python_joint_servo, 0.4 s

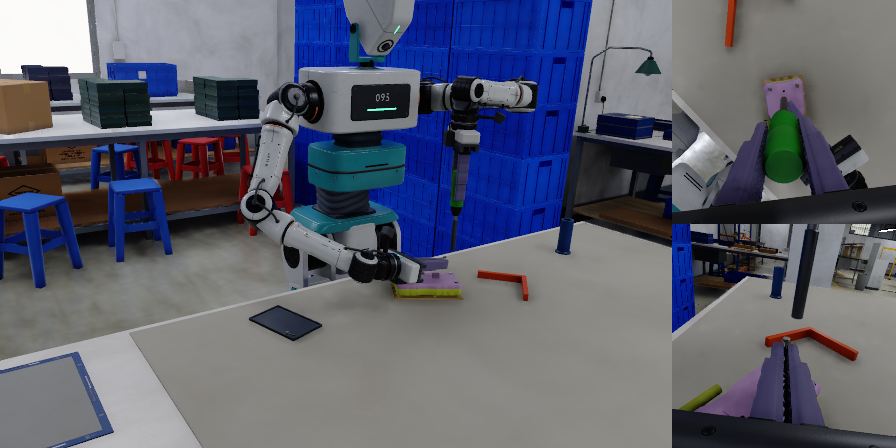R joints 24 31 -52 78 -50 54 -104, 411 17 847, 0 99 -16, 100 0 0, 3. L joints 95 21 -85 100 -85 96 -40, 418 44 1033, 0 0 -100, 87 -50 0, 32. Torso joints 409. Base. Camera 1428 -1003 1401, -79 53 -31, 55 83 3
right.servo_j([0.414, 0.545, -0.900, 1.364, -0.874, 0.947, -1.808])
right.gripper.move(0.003)
left.servo_j([1.652, 0.369, -1.482, 1.752, -1.476, 1.672, -0.705])
left.gripper.move(0.032)
torso.move(0.409)
base.move(0.000, 0.000, 0.000)

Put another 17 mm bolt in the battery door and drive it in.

right.servo_j([0.408, 0.502, -0.883, 1.313, -0.848, 0.977, -1.852])
right.gripper.move(0.004)
left.gripper.move(0.000)
